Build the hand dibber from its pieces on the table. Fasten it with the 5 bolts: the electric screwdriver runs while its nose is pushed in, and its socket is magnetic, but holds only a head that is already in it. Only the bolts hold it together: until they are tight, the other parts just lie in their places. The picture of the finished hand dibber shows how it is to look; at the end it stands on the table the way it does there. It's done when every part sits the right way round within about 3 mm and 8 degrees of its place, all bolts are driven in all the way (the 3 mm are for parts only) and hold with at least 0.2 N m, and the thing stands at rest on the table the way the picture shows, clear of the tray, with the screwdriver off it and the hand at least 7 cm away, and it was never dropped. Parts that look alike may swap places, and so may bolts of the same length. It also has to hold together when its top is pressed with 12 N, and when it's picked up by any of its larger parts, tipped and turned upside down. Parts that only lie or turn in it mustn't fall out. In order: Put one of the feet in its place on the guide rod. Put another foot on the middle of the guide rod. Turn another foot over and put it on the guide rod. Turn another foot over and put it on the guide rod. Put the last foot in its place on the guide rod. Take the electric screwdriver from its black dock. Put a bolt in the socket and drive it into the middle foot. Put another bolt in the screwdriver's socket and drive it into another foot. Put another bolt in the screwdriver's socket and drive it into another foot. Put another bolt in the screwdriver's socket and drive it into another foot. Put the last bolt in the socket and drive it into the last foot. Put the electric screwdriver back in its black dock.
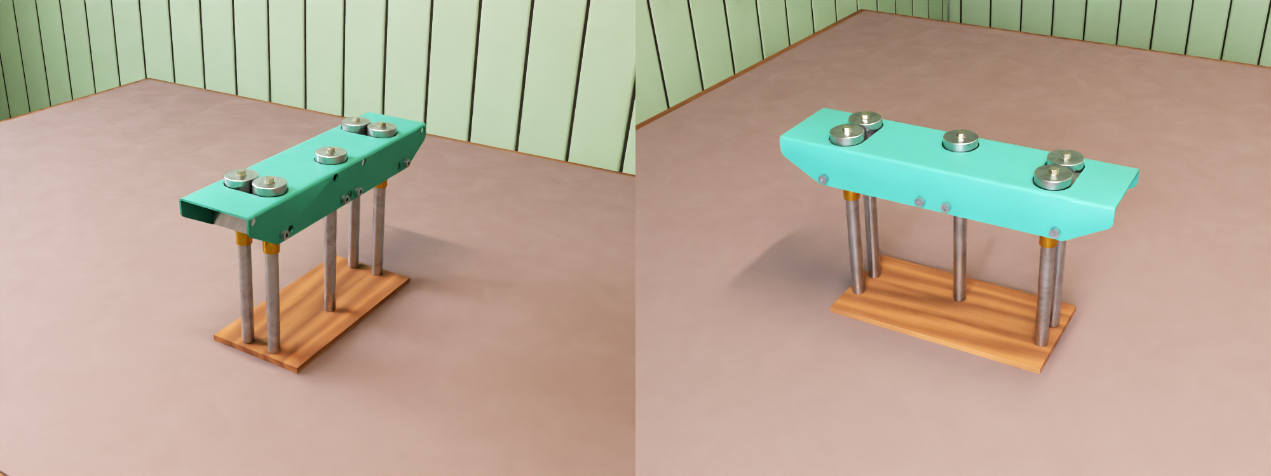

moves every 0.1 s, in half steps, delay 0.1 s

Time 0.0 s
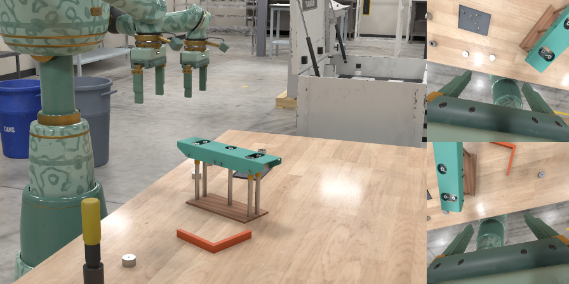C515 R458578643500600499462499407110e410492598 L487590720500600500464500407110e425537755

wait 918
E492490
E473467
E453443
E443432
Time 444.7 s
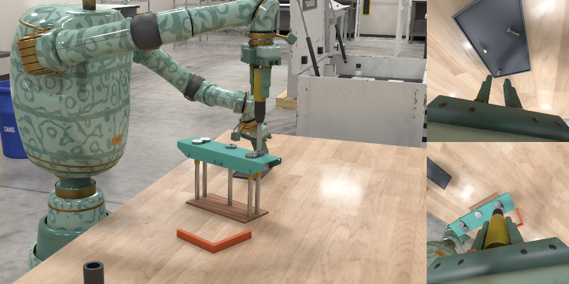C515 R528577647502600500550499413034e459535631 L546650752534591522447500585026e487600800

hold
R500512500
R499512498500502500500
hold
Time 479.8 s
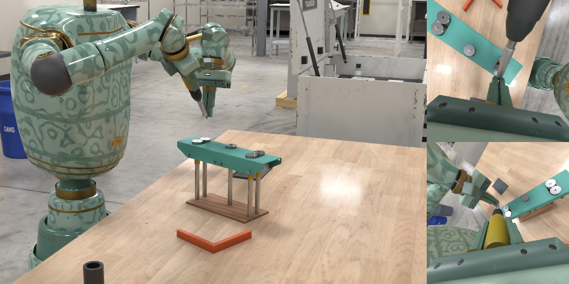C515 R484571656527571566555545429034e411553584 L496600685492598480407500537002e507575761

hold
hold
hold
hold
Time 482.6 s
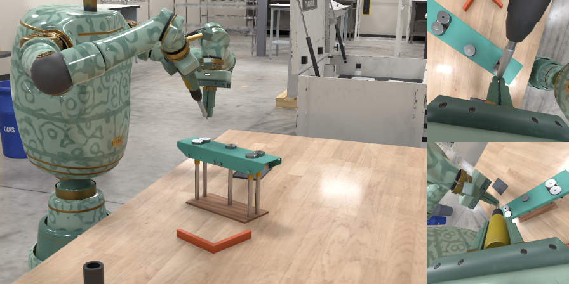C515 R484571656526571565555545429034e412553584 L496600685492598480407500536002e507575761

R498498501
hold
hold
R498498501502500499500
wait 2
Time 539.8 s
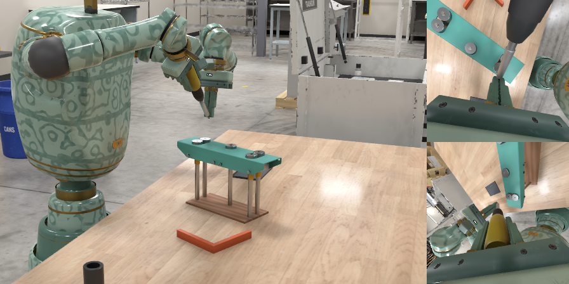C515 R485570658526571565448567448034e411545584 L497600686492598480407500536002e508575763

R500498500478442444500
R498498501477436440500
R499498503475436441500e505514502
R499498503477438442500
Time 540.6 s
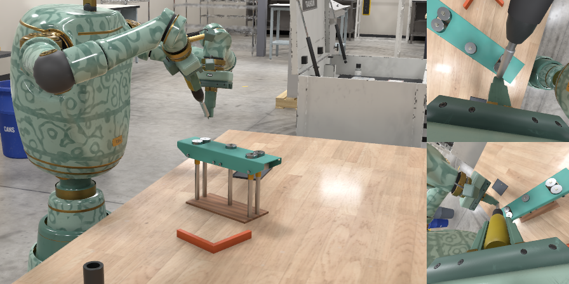C515 R485571658527571565554545429034e413552585 L498600686492598480407500536000e507575763

hold
hold
hold
hold
hold
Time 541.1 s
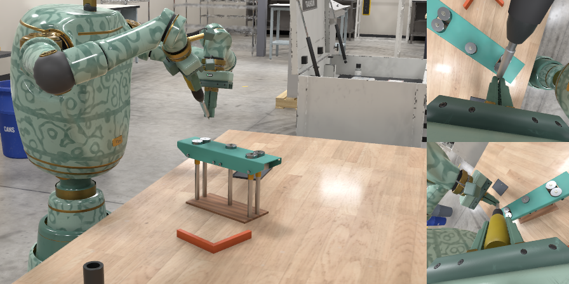C515 R485571658527571565554545429034e413553585 L498600686492598480407500536003e507575763

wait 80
L498500501498500501514
L498500501498500501512
hold
R500496500
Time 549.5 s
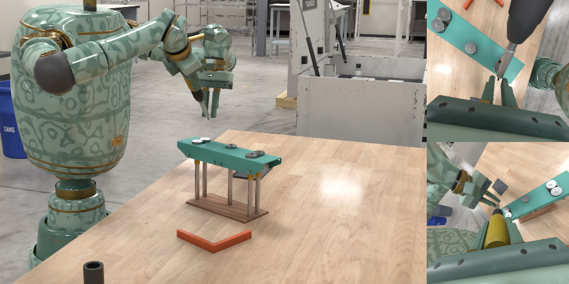C515 R485572658527571565554545429034e413553585 L497601686492597479407500536015e507575763

L498498501
L499494503
L501488508
R499494503 L504478516
R501492508494498500500 L510476524501492502511
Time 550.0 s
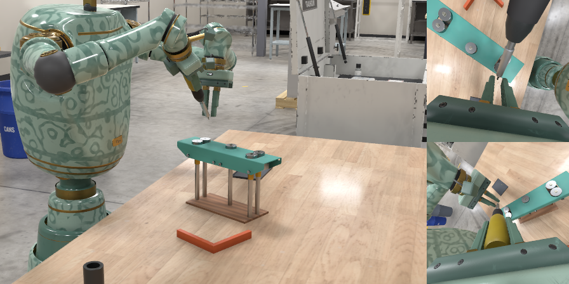C515 R485571657527571565554545429034e413553585 L498599687492597479407500536015e507574764

R506490521481498505500 L515484533501474504500
R513490538466496511500 L522500539501456508500
R520490557451496517500 L532520543501438514500e500510556
R525490570441496519500 L537536544501424519500
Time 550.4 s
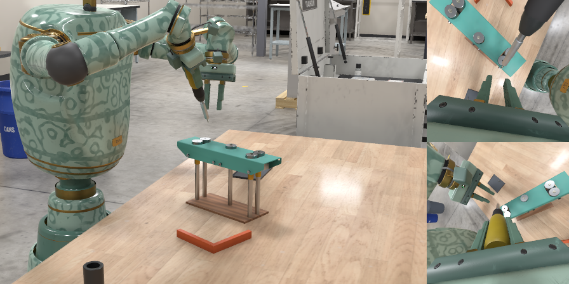C515 R487570662522581555554537424034e422546589 L501597693493597478402497518026e509570771

R526490576437494520500 L536544544501416519500
R521490569443494518500 L534542543501416519500e486520557
R516494552456496513500 L532542539502418521500
R512500532471498509500 L534542538502418521500
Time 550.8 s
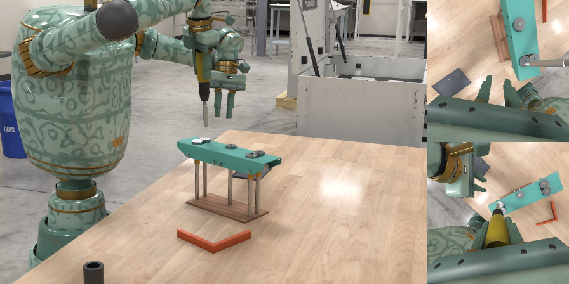C515 R492569677506599514554509416034e445525613 L508605702493596474410483459026e507574784

R506502515487498505500 L534544538500416522500
L532544539501418523500
R498498501500500500500 L531544541501418525500
L534546543499416526500e478516543
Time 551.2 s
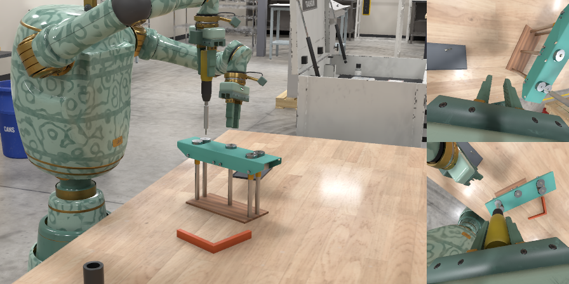C515 R494569681501600500555500416034e450520624 L515615710493595471455471415026e503577795

L537546544499416526500
L537542544499418526500
L536542542499420526500
L536544542500418528500
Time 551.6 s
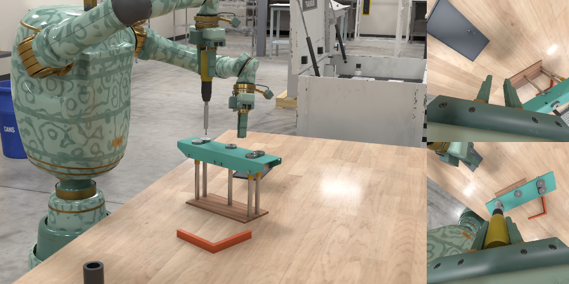C515 R494569681501600500554500416034e450520625 L523625719494594467520469407026e499579804

L535546540500418528500
L535546540498420529500
L537546539499422530500
L534546538499424530500
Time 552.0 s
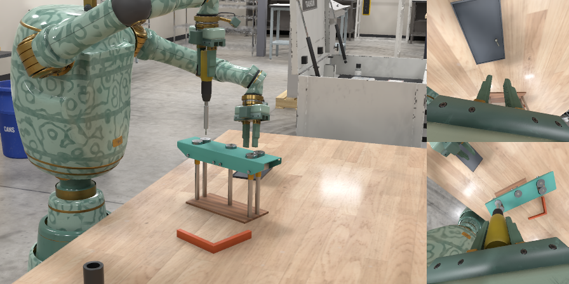C515 R494569681501600500554500416034e450520625 L532635727495593463576480438026e495581809

L530546533499432526500
L521546526499448520500
L513540516500470511500
L506532509500486504500
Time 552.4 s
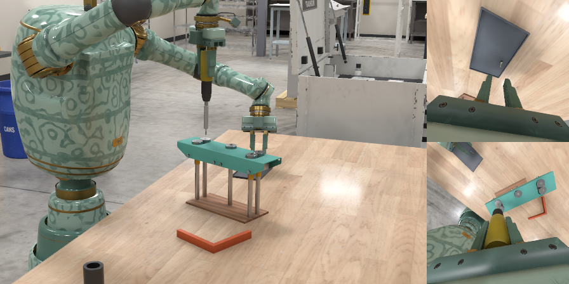C515 R494569681501600500554500416034e450520625 L539645734495592460599498483026e494583810

L501520502501494502500
hold
L498500501
L498500501
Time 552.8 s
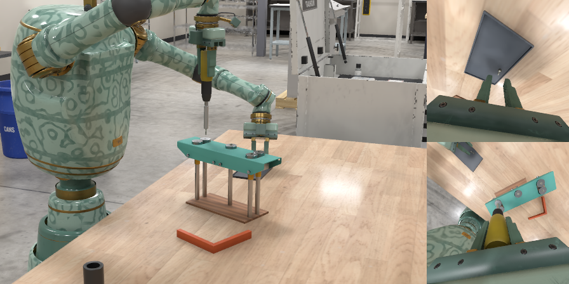C515 R494569681501600500554500416034e450520625 L540650735495592460600501490026e493585809

hold
hold
hold
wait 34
R497500499
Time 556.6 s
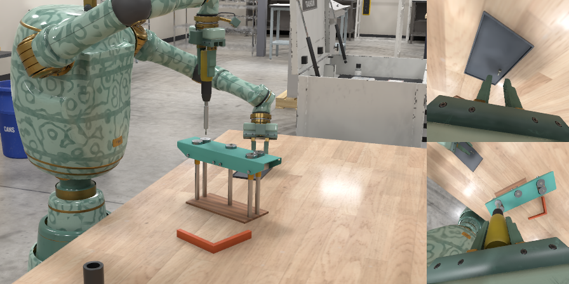C515 R494569681501600500554500416034e450520625 L540650735495592460599501490026e493585809

R496504500
R496508500
R497508497
R499504496
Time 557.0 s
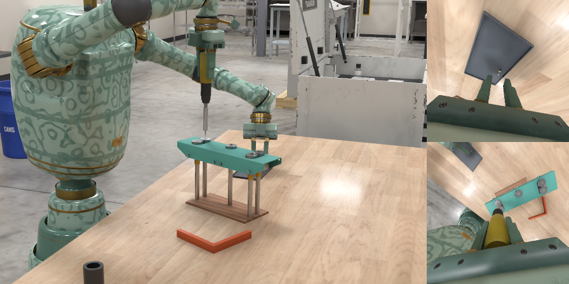C515 R493571681501600500554500416034e450520624 L540650735495592460599501490026e493585809

R499502498
hold
hold
R498498501
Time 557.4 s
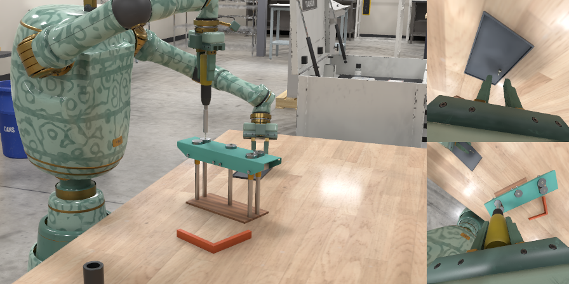C515 R494572680501600500554500416034e450521623 L540650735495592460599501490026e493585809

hold
R498500501
hold
R498500501
R498502501
